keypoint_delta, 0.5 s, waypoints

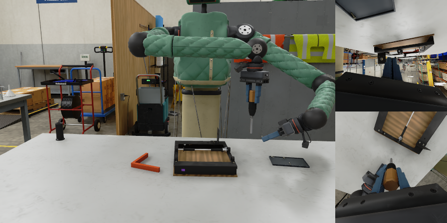R 358 194 1126, 0 100 -1, -60 0 80, 31. L 421 364 1119, -80 51 32, -49 -25 -83, 2. Camera 475, 0 21 98, 100 0 0

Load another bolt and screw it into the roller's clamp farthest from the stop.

R501500501495500509507500494 L470536502480439511472429507
